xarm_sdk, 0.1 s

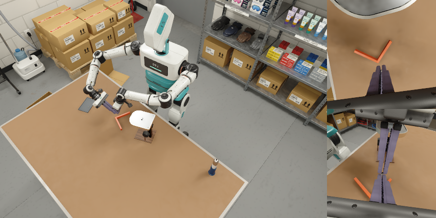R 470 -169 139, -12 75 -65, 99 16 -1, 2. L 465 -142 156, 4 -29 -96, 99 16 0, 5. Base. Camera 1201 757 1615, -51 -34 -79, -55 84 0
right.set_servo_cartesian([469.7, -169.3, 139.1, -179.4, -49.3, 98.5])
right.set_gripper_position(11)
left.set_servo_cartesian([465.4, -141.9, 156.4, -179.8, 17.2, 99.0])
left.set_gripper_position(30)
base.move(0.0, 0.0, 0.0)

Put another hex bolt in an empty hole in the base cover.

right.set_servo_cartesian([470.0, -169.2, 139.2, -179.4, -49.2, 98.5])
right.set_gripper_position(0)
left.set_servo_cartesian([465.2, -142.0, 156.3, -179.8, 17.2, 99.0])
left.set_gripper_position(0)
